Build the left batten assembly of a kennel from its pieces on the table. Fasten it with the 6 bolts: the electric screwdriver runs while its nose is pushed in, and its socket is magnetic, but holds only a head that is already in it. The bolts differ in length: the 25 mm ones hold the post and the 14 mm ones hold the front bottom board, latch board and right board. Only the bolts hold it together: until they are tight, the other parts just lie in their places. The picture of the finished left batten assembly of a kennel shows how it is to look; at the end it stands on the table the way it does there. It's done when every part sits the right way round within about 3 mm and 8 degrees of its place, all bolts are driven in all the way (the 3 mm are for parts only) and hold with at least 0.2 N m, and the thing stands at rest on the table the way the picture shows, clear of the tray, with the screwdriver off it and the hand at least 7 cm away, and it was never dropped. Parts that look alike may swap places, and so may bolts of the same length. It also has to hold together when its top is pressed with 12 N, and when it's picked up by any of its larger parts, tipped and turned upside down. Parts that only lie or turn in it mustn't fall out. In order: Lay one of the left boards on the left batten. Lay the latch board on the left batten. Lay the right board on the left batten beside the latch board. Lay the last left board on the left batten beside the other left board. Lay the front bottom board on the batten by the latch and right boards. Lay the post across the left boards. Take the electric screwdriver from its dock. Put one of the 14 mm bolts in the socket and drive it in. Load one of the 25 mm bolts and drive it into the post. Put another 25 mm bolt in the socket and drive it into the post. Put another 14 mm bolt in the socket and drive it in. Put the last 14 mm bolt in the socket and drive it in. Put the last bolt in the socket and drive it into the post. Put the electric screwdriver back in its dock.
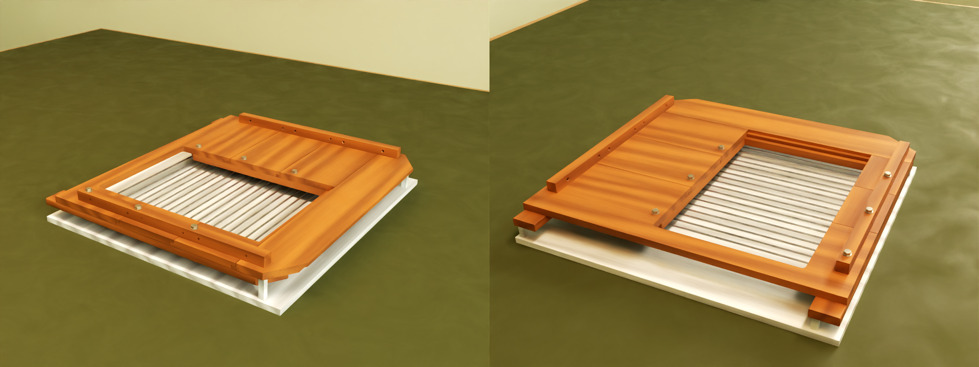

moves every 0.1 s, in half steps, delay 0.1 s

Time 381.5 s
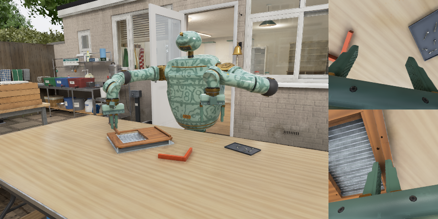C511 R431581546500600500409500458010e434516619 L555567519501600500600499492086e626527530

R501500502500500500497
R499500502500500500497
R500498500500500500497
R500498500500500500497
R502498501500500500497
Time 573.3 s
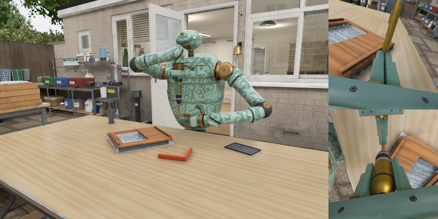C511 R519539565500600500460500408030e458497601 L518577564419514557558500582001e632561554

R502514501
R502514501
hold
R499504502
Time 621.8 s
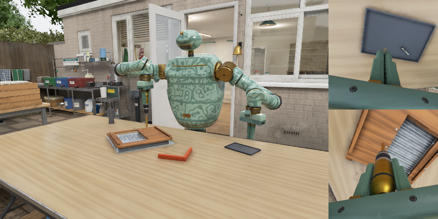C511 R476550570499600500460499408030e430503625 L603590520493600506428491569001e654550569

R563472491 L462496523516438511500e504490493
R561470490 L462496523518438509500
R562470488 L463496521521438508500
R563472491 L463496521523438507500e500488492
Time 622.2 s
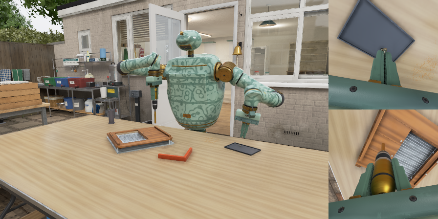C511 R488544568499600500460500408030e437499616 L595589525482598513407479529001e655547567

R564472493 L460496522524438505500
R562470493 L460494522524440503500
R559470490 L460494524526440503500
R559472490 L460494522529442502500e500496494
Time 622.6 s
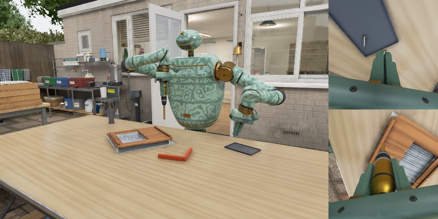C511 R502539567499600500460500408030e446496609 L586588530472594519405476482001e655544565

R561470490 L462494523531442501500
R562470493 L462494523531442501500
R556478493 L462494523532444499500
R550488493 L462494523534444497500
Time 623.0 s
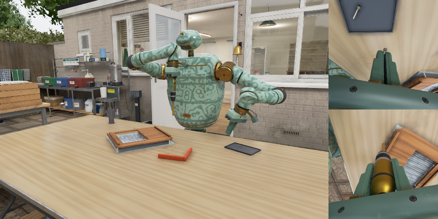C511 R515533565499600500460500408030e456492603 L578587535462589526422484440001e655542563

R535502493 L463494521537446496500e498496491
R524510495 L463492521537446496500
R511512499 L463492521537448494500
R503510503 L462492523540450493500
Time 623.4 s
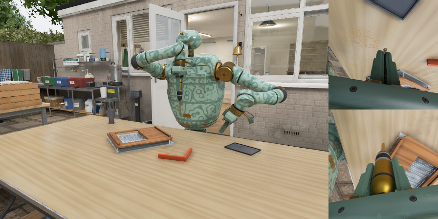C511 R521534563499600500460500408030e461493600 L570585539453583532452507413001e655541561

R499506504 L461492520541450493500e492502491
L463494521542450491500
R500498500 L462494523544452492500
L462494523545454490500
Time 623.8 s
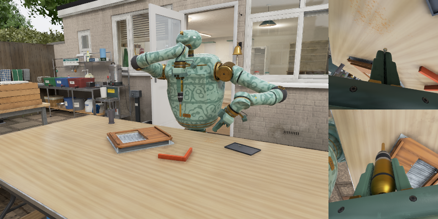C511 R521535563500600500460500408030e460494600 L561584543446575537487536408001e653541559

L463494521546454490500
L465492521547456488500
L464490523548458487500
L462490523549460487500
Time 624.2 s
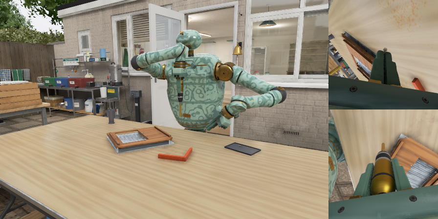C511 R521536563499600500460500408030e460494600 L553583547438566543519565426001e651542557

L463492521551462488500e487522496
L465492519552464486500
L463490519552464484500
L463490521552466484500
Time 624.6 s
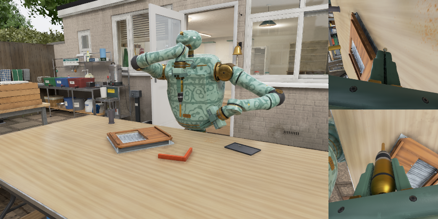C511 R521536563499600500460500408030e460494600 L545581551432556548542583463001e648546556

L465492521553468482500
L465494521555470482500
L463492519555470482500
L463492519555472482500
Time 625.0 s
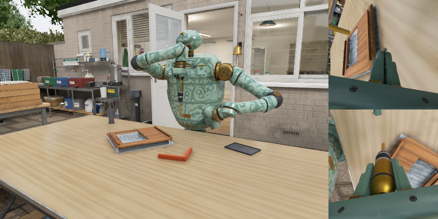C511 R521536563499600500460500408030e460494600 L537580555427545552557582509001e645549554

L465492519557476481500
L463494519559476482500
L463492521558478479500
L465492521558482479500
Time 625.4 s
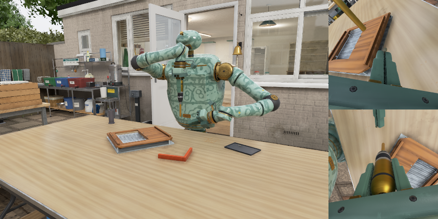C511 R521536563499600500460500408030e460494600 L530579558423533554561561551001e640553553

L465492519558484479500
L465492519558484479500
L468492518553486482500
L472490517546490484500
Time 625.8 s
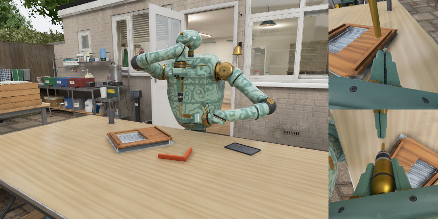C511 R521536563499600500460500408030e460494600 L522578562420521557560524576001e635557552

L480494513535494487500
L487496509523496492500
hold
L499498502502498499500
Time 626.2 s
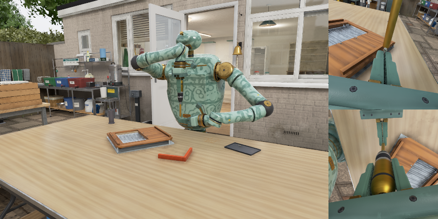C511 R521536563500600500460500408030e460494600 L518577564419514557558501582001e633559552

hold
hold
hold
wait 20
R497498503
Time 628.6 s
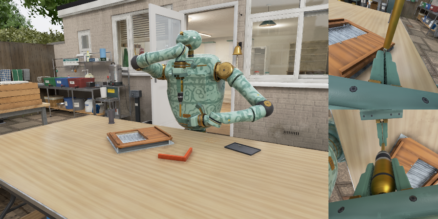C511 R521536563500600500460500408030e460494600 L518577564419514557557501582001e633558552

R491500508
R488502511
R493504509
R499506504
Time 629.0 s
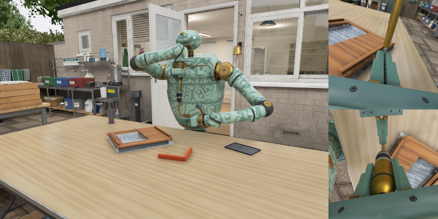C511 R520536565500600500460500408030e458495601 L518577564419514557557501582001e633558552

R502506501
R500508500
R500512500
R500516500
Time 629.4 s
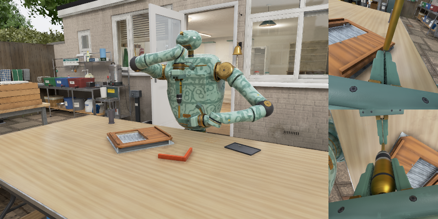C511 R520538565500600500460500408030e458496601 L518577564419514557557500582001e633558552

R500516500
hold
R500504500
R500500500
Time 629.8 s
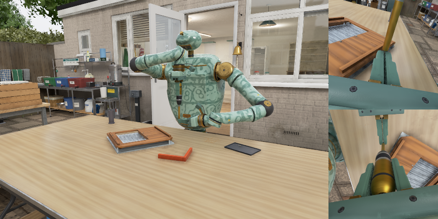C511 R520540565499600500460500408030e458497601 L518577564419515557557501582001e633558552

R499496502
R499496502
hold
R500500500
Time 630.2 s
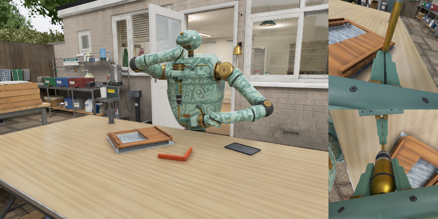C511 R519539565499600500460500408030e458496601 L518577564419514557557501582001e633558552

hold
hold
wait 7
R502502501
R502506501
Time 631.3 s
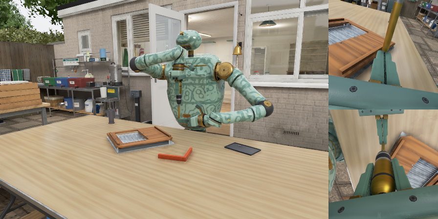C511 R519539565500600500460500408030e458496601 L518577564419514557557501582001e633558552

R502510501
R500510500
hold
R499500502
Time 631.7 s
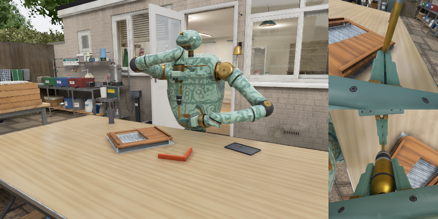C511 R520540565499600500460500408030e458497601 L518577564419515557557501582001e633558552

R499496502
R500496500
R502498501
hold
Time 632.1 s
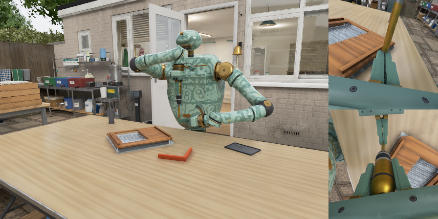C511 R519539565499600500460500408030e458496601 L518577564419514557557501582001e633558552

hold
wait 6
R500500500
R500498500
R501494502
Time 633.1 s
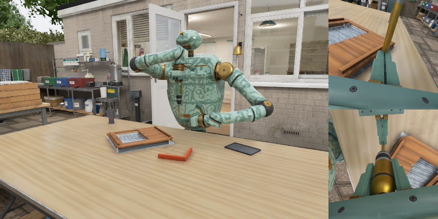C511 R520539565499600500460500408030e458496601 L518577564419514557557501582001e633558552

R502488501
R504484499
R505484497
R507484498
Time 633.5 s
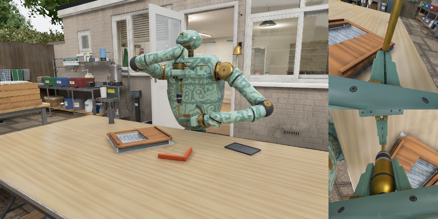C511 R520537564500600500460500408030e459494601 L518577564419514557557501582001e633558552

R507488498
R504492499
hold
R502496501
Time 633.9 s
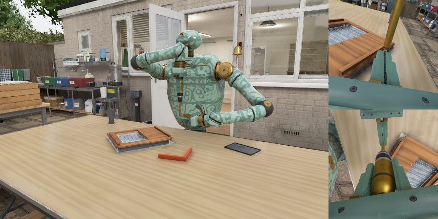C511 R521535564499600500460500408030e460493601 L518577564419514557557501582001e633558552

hold
hold
hold
R499498502
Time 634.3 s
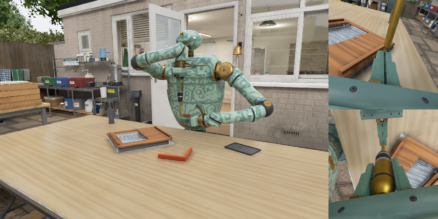C511 R521535564500600500460500408030e460493601 L518577564419514557557501582001e633558552

hold
hold
hold
hold
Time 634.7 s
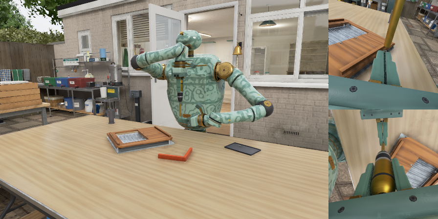C511 R521535564500600500460500408030e460493601 L518577564419514557557501582001e633558552

hold
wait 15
L500500500501500502500
L500500500503500505500
L499498502506500508500
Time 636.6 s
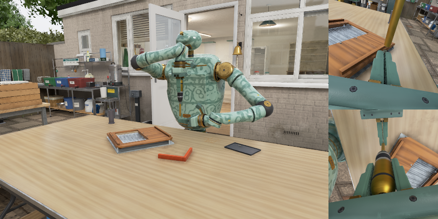C511 R521535564500600500460500408030e460493601 L518577564418511557557501582001e633559553

L498496501507500510500
L499498502509500511500
L499500502509500511500
L499498502505500510500e493522525
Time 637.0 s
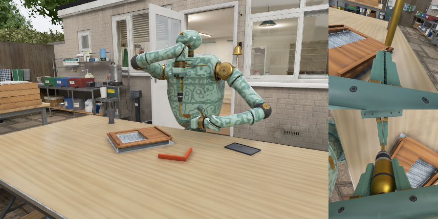C511 R521535564500600500460500408030e460493601 L518577564418502557557500582001e632563556

L499498502504500507500
hold
L499500502
hold
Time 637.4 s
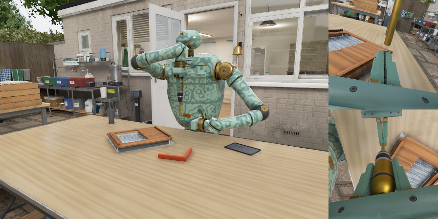C511 R521535564500600500460500408030e460493601 L518577564418498557557500582001e631565559

hold
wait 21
R497500503
R491506508
R491510510
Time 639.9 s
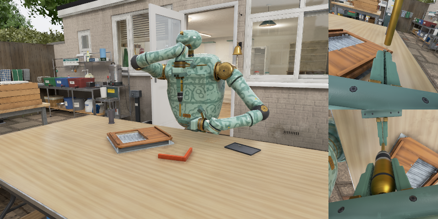C511 R521535564499600500460500408030e459494601 L518577564418499557557500582001e631565559

R494510507
R498508501
R500506500
R500506500
